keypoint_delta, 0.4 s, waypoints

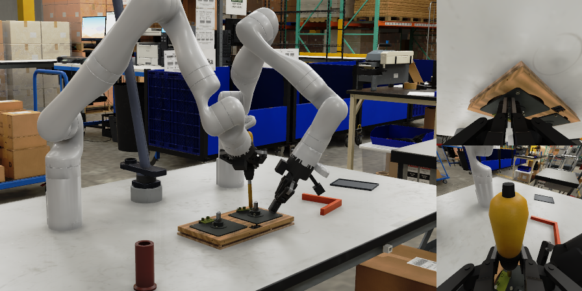R 87 350 1650, 24 53 81, 97 -7 -24, 30. L 165 463 1623, -50 87 -1, 0 -1 -100, 4. Camera 1275, 0 18 98, 100 -1 0

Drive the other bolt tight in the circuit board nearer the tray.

R511509481523484500465491515 L499507501502500496502500505
